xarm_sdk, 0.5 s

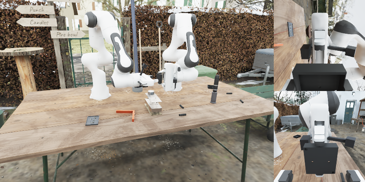R 458 -26 250, 0 100 0, 100 0 0, 80. L 458 23 250, -1 -100 -2, 0 -2 100, 61. Camera 1521 -467 575, -90 27 -34, 29 96 0
right.set_servo_cartesian([458.3, -26.5, 250.0, -113.0, -89.9, 23.0])
right.set_gripper_position(846)
left.set_servo_cartesian([458.3, 22.8, 250.1, 90.9, 0.0, -0.4])
left.set_gripper_position(649)

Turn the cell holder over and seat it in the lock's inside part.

right.set_servo_cartesian([463.7, -121.3, 227.8, -170.2, -76.1, 79.9])
left.set_servo_cartesian([463.4, 21.4, 219.3, 112.3, -1.1, -1.2])
left.set_gripper_position(619)
